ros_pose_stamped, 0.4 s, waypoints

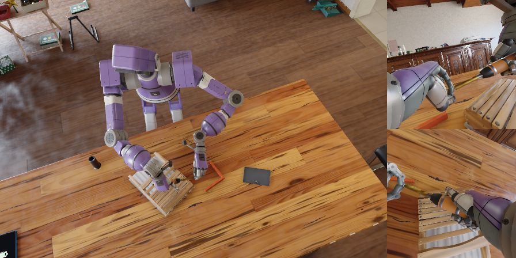R 536 33 870, -56 8 -82, 83 8 -55, 0, tips 66 96 78, 21 32 75, 5 28 62, -11 27 53. L 544 187 870, 59 -30 -75, -81 -27 -53, 0, tips 18 -41 106, 20 -53 108, 7 -46 62, -10 -44 56. Base. Camera 1203 229 2397, -54 -2 -84, 8 99 -7
right_pose: {position: {x: 0.5356, y: 0.0334, z: 0.8696}, orientation: {x: -0.656, y: -0.694, z: 0.171, w: 0.241}}
right_gripper: {position: 0.0000}
right_thumb: {thumb_x: 0.0660, thumb_y: 0.0958, thumb_z: 0.0783}
right_index: {index_x: 0.0214, index_y: 0.0316, index_z: 0.0749}
right_middle: {middle_x: 0.0051, middle_y: 0.0283, middle_z: 0.0618}
right_ring: {ring_x: -0.0112, ring_y: 0.0273, ring_z: 0.0528}
left_pose: {position: {x: 0.5435, y: 0.1870, z: 0.8702}, orientation: {x: -0.719, y: 0.598, z: -0.344, w: 0.079}}
left_gripper: {position: 0.0000}
left_thumb: {thumb_x: 0.0178, thumb_y: -0.0413, thumb_z: 0.1062}
left_index: {index_x: 0.0200, index_y: -0.0534, index_z: 0.1080}
left_middle: {middle_x: 0.0068, middle_y: -0.0455, middle_z: 0.0624}
left_ring: {ring_x: -0.0099, ring_y: -0.0436, ring_z: 0.0558}
base: {forward: 0.0000, left: 0.0000, turn_left: 0.000}

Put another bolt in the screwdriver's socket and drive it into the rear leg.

right_pose: {position: {x: 0.5357, y: 0.0341, z: 0.8700}, orientation: {x: -0.654, y: -0.698, z: 0.171, w: 0.236}}
right_thumb: {thumb_x: 0.0635, thumb_y: 0.0961, thumb_z: 0.0800}
right_index: {index_x: 0.0217, index_y: 0.0321, index_z: 0.0704}
right_middle: {middle_x: 0.0057, middle_y: 0.0302, middle_z: 0.0591}
right_ring: {ring_x: -0.0115, ring_y: 0.0297, ring_z: 0.0502}
left_pose: {position: {x: 0.5423, y: 0.1863, z: 0.8705}, orientation: {x: -0.720, y: 0.597, z: -0.344, w: 0.078}}
left_gripper: {position: 0.0004}
left_thumb: {thumb_x: 0.0201, thumb_y: -0.0511, thumb_z: 0.1002}
left_index: {index_x: 0.0209, index_y: -0.0433, index_z: 0.1015}
left_middle: {middle_x: 0.0068, middle_y: -0.0455, middle_z: 0.0623}
base: {forward: 0.0001, left: 0.0000, turn_left: 0.000}
